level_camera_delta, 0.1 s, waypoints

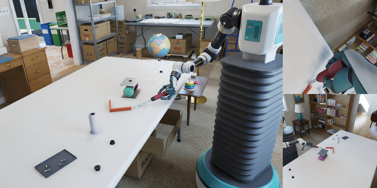R 98 629 1305, -89 32 -32, 45 58 -68, 23, tips 17 31 124, 23 68 125, 7 69 124, -10 43 56, -22 42 51. Base. Camera 682, -2 43 90, 100 4 0

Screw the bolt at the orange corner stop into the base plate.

R496506499499499501486t498516494i499493499m500487495r500500500l501499500 B500500500
